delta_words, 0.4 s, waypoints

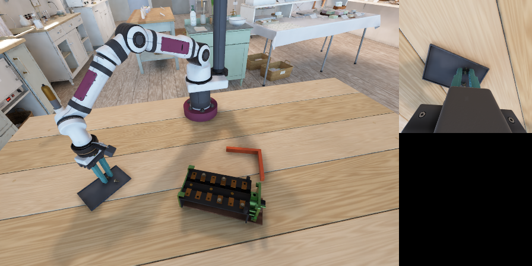R -349 522 374, 0 100 0, 35 0 94, 16. Camera 539, -3 66 75, 100 4 0

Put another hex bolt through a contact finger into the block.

R up 2 open 9
